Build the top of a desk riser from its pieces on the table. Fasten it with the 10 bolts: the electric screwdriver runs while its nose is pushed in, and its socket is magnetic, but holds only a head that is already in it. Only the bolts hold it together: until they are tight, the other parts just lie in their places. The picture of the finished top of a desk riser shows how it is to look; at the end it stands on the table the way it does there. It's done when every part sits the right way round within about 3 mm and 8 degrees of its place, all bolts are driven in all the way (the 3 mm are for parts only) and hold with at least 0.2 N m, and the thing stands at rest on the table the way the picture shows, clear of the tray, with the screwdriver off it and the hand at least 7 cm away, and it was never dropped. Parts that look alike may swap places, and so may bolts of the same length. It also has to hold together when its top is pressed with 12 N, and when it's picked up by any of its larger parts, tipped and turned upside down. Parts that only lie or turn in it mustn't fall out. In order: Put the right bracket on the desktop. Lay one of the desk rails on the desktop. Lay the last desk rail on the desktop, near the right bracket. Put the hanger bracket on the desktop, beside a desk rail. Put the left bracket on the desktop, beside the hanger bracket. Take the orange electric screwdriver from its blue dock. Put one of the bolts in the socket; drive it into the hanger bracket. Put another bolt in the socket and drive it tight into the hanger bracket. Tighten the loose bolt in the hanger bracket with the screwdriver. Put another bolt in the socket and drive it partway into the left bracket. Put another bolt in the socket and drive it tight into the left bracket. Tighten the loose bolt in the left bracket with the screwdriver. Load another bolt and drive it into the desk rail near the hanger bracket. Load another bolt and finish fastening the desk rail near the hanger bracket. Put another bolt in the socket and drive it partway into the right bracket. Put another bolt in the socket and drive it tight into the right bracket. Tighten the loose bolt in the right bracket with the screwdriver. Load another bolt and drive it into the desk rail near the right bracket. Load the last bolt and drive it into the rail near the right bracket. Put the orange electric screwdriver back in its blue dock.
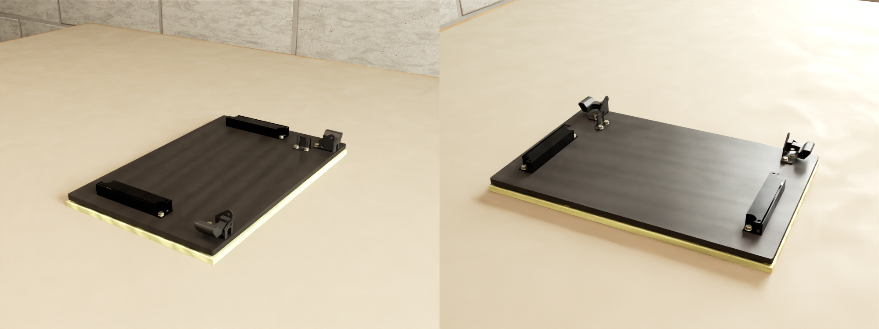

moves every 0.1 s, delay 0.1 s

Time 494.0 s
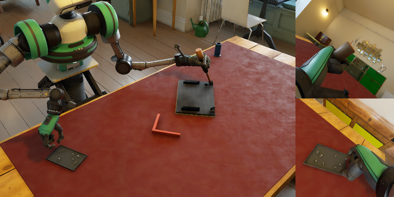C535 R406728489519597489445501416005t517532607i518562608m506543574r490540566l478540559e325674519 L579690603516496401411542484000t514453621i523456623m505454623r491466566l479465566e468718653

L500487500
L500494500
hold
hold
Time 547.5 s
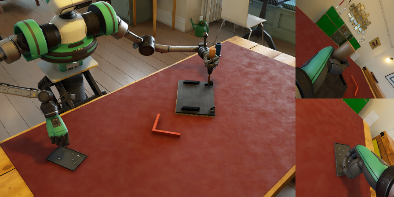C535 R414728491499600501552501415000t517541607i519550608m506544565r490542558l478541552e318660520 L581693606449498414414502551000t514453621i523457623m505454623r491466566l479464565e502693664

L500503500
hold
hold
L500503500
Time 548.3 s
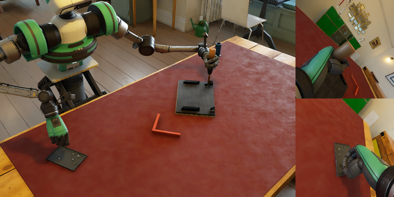C535 R414728491499600501552501415000t517541607i519550608m506544565r490542558l478541552e318660520 L581693606449498414414502551000t514453621i523457623m505454623r491466566l479464565e502693664

hold
hold
hold
hold
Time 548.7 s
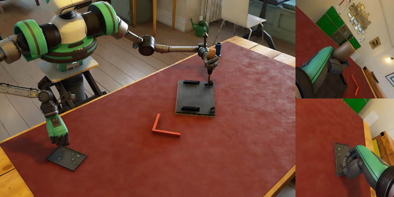C535 R414728491499600501552501415000t517541607i519550608m506544565r490542558l478541552e318660520 L581693606449498414414502551000t514453621i523457623m505454623r491466566l479464565e502693664

L500503501
hold
L500503500
L501503500
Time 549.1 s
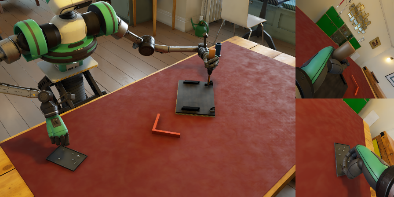C535 R414728491499600501552501415000t517541607i519550608m506544565r490542558l478541552e318660520 L581693606449498414414502551000t514453621i523457623m505454623r491466566l479464565e502693664

hold
L500503500
hold
hold
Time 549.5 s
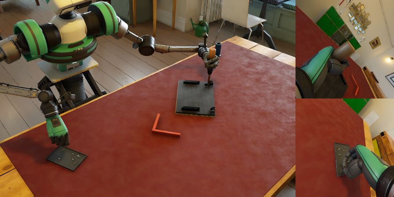C535 R414728491499600501552501415000t517541607i519550608m506544565r490542558l478541552e318660520 L581693606449498414414502551000t514453621i523457623m505454623r491466566l479464565e502693664

Li495513493
L500503500
hold
Lt501481490
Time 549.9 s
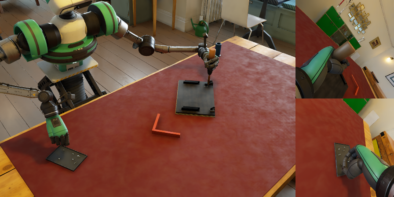C535 R414728491499600501552501415000t517541607i519550608m506544565r490542558l478541552e318660520 L581693606449498414414502551000t514453621i523456623m505454623r491466566l479464565e502693664

Li494514492
hold
hold
L500503500i495512493
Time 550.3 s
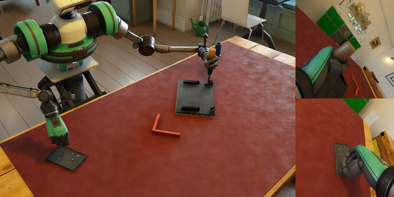C535 R414728491499600501552501415000t517541607i519550608m506544565r490542558l478541552e318660520 L581693606449498414414502551000t514453621i523457623m505454623r491466566l479464565e502693664

Li495512494
hold
Li495514492
hold
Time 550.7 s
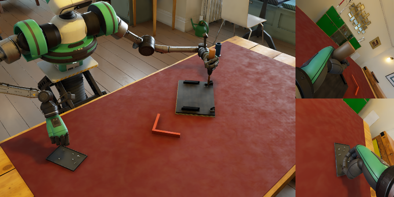C535 R414728491499600501552501415000t517541607i519550608m506544565r490542558l478541552e318660520 L581694606449498414414502551000t514453621i522456624m505454623r491466565l479464565e502693664

L500503500i495514492
hold
Li495513493
hold
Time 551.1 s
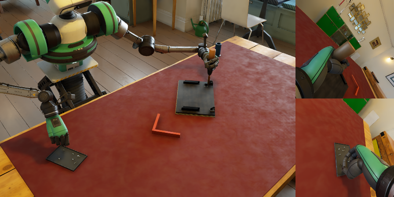C535 R414728491499600501552501415000t517541607i519550608m506544565r490542558l478541552e318660520 L581694606449498414414502551000t514453621i522457623m505454623r491466566l479464566e502693664

hold
L500503500
hold
hold
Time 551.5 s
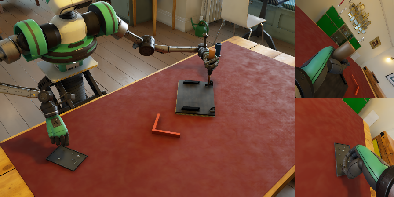C535 R414728491499600501552501415000t517541607i519550608m506544565r490542558l478541552e318660520 L581694606449498414414502551000t514453621i523456623m505454623r491466566l479464566e502693664

hold
hold
hold
hold
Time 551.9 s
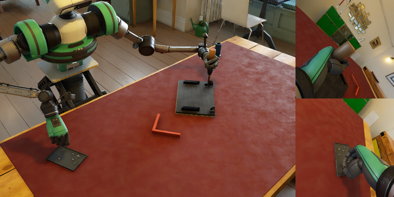C535 R414728491499600501552501415000t517541607i519550608m506544565r490542558l478541552e318660520 L581694606449498414414502551000t514453621i523456623m505454623r491466566l479464566e502693664

hold
hold
hold
hold
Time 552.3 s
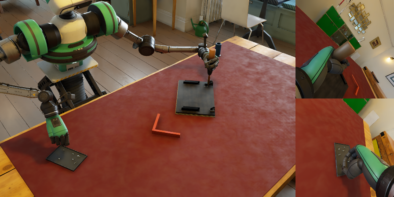C535 R414728491499600501552501415000t517541607i519550608m506544565r490542558l478541552e318660520 L581694606449498414414502551000t514453621i523456623m505454623r491466566l479464566e502693664

L500503500
hold
hold
L500501500
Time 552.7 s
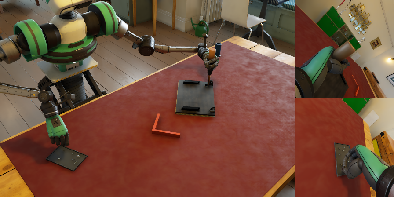C535 R414728491499600501552501415000t517541607i519550608m506544565r490542558l478541552e318660520 L581694606449498414414502551000t514453621i523456623m505454623r491466566l479464566e502693664

L500498500
L496497504497500498500
L491497508495500494500
L486498512492500490500
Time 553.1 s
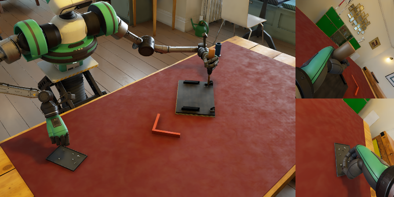C535 R414728491499600501552501415000t517541607i519550608m506544565r490542558l478541552e318660520 L580693607449498414414504551000t514453621i523456623m505454623r491466566l479464566e501694664

L483499515490500488500
L482501517489500487500
L482502517489501487500
L484503515490501488500
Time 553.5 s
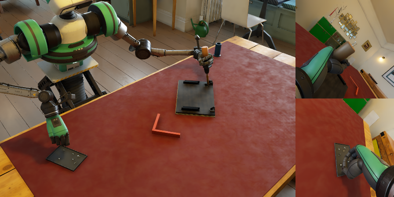C535 R414728491499600501552501415000t517541607i519550608m506544565r490542558l478541552e318660520 L574694613448494415417526548000t514453621i523456623m505454623r491466566l479464566e496699665

L486503513491500489500
L490499508495500493500
L496494503
L499486500e500498505
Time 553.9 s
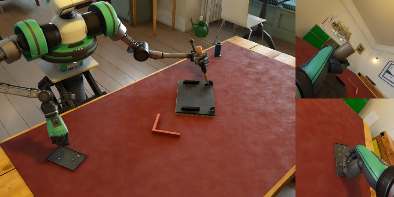C535 R414728491499600501552501415000t517541607i519550608m506544565r490542558l478541552e318660520 L569694618448490415420541545000t514453621i523456623m505454623r491466566l479464566e493702664

L500478500500501499500
L499476500
L499480500
L499487500
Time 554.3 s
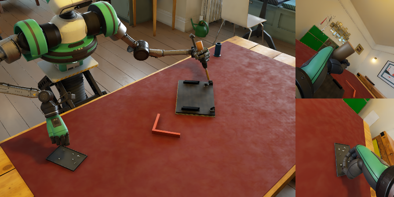C535 R414728491499600501552501415000t517541607i519550608m506544565r490542558l478541552e318659520 L569686618447490416421542545000t514453621i523456623m505454623r491466566l479464566e493702665

hold
Lt500482491
hold
hold
hold
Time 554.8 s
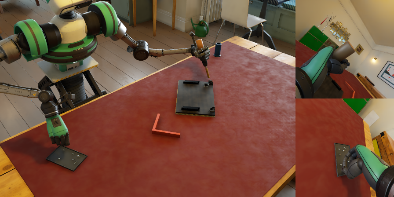C535 R414728491499600501552501415000t517541607i519550608m506544565r490542558l478541552e318660520 L569684618447490416421541545000t514453621i523456623m505454623r491466566l479464566e493702665

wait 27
Li495512493
hold
hold
hold
hold
hold
hold
hold
hold
hold
hold
hold
hold
hold
hold
Li495512494
hold
hold
Lt499482491
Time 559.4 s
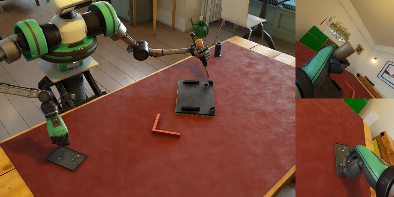C535 R414728491499600501552501415000t517541607i519550608m506544565r490542558l478541552e318660520 L569684618447490416421541545000t514453621i523456623m505454623r491466566l479464566e493702665

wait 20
L503499498503499501500
L509500494506499505500
L514500490508499509500
L517500487510499511500
L519501486512499512500
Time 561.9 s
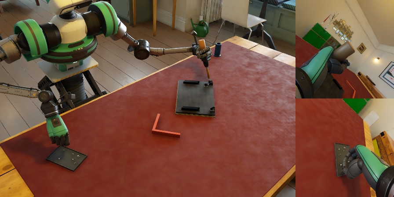C535 R414728491499600501552501415000t517541607i519550608m506544565r490542558l478541552e318660520 L572685615448492415418533547000t514453621i523456623m505454623r491466566l479464566e495700666

L520500486512499513500
L518502487511499512500
L515504489510499509500
L510507493507499506500
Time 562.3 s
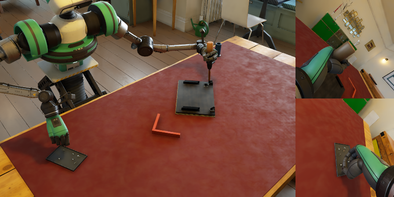C535 R414728491499600501552501415000t517541607i519550608m506544565r490542558l478541552e318660520 L580686609450495414414509550000t514453621i523456623m505454623r491466566l479464566e500694666

L505509497
L501508499
L499503500
L499500500501500500500
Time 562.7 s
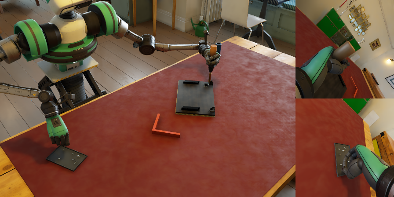C535 R414728491499600501552501415000t517541607i519550608m506544565r490542558l478541552e318660520 L583690608450497413413502550000t514453621i523456623m505454623r491466566l479464566e502692665

hold
hold
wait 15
L500500501
L501503501
